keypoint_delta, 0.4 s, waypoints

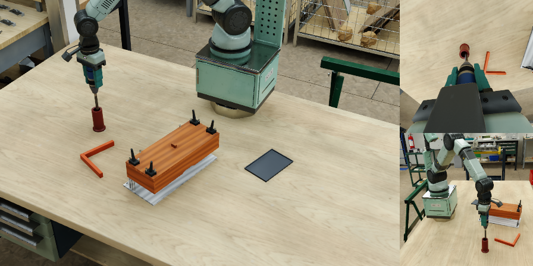R -369 1030 1651, 0 100 0, 78 0 -62, 37. Camera 1239, 0 61 80, 100 0 0

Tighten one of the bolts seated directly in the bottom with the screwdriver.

R516476475500501483498501517
